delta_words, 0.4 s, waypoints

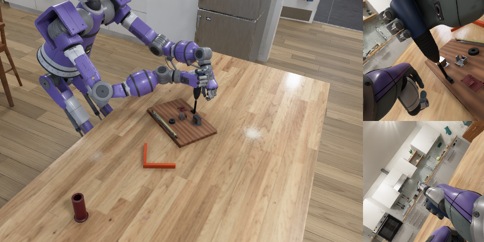R 188 723 1295, 91 -8 41, 41 -2 -91, 0, tips 66 95 80, 22 46 82, 5 43 80, -11 40 78. L 193 885 1328, 0 100 0, -43 0 90, 1, tips 17 -35 106, 18 -59 108, 7 -43 74, -10 -40 66. Base. Camera 1717, 5 62 79, 100 -8 0

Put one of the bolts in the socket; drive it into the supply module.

R up 1 tipaway 0t499501500i500501496m500501495r500500497 L right 0 open 1t500500500i500500500m499500500r500500500 B500500500
